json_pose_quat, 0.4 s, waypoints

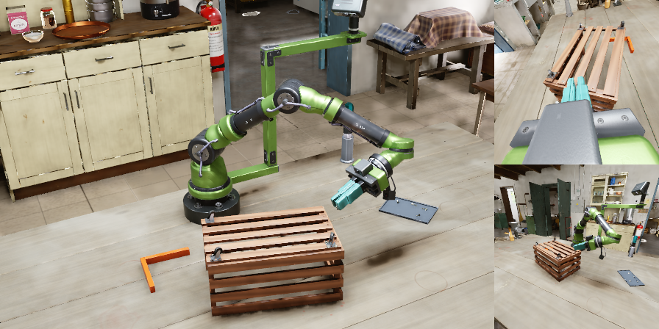R 422 174 201, 12 -91 -39, -99 -13 0, 6. Camera 1514 -548 981, -81 36 -46, 42 90 -4
{"arm": {"position": [0.422, 0.174, 0.201], "rotation": [0.363, 0.626, -0.550, 0.417], "gripper": 0.006}}

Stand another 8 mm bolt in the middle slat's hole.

{"arm": {"position": [0.431, 0.143, 0.192], "rotation": [0.403, 0.590, -0.522, 0.466], "gripper": 0.000}}
